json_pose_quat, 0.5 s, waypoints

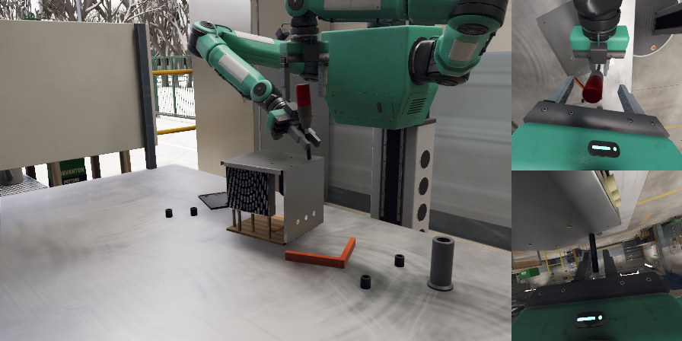R 497 112 231, 10 86 -51, -99 16 7, 24. L 504 98 353, -1 -1 -100, -94 33 0, 86. Camera 1343 864 438, -64 -73 -24, -75 67 -3
{"right": {"position": [0.497, 0.112, 0.231], "rotation": [0.358, -0.551, 0.671, 0.344], "gripper": 0.024}, "left": {"position": [0.504, 0.098, 0.353], "rotation": [0.004, 0.578, -0.816, 0.001], "gripper": 0.086}}

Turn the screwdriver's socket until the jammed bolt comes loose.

{"right": {"position": [0.502, 0.107, 0.233], "rotation": [0.433, -0.360, 0.789, 0.244], "gripper": 0.025}, "left": {"position": [0.504, 0.097, 0.353]}}
